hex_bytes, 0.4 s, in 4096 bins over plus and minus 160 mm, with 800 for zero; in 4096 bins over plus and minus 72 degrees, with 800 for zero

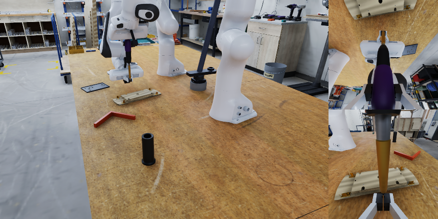R -200 431 1280, 40 26 -88, -91 0 -41, 2. L -194 224 1269, -20 90 40, -90 0 -45, 34. Camera 509, 0 44 90, 100 0 0

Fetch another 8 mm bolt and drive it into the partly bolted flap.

800800800800800800FF08097FC821800800800FF9
